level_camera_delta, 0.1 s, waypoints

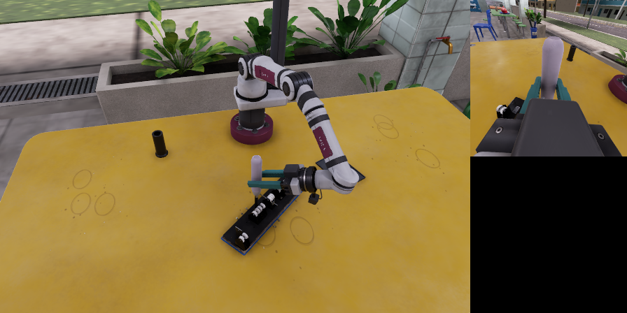R 39 697 659, -89 32 33, 35 0 94, 29. Camera 860, -2 68 73, 100 2 0

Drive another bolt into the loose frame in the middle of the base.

R499506500500500500471
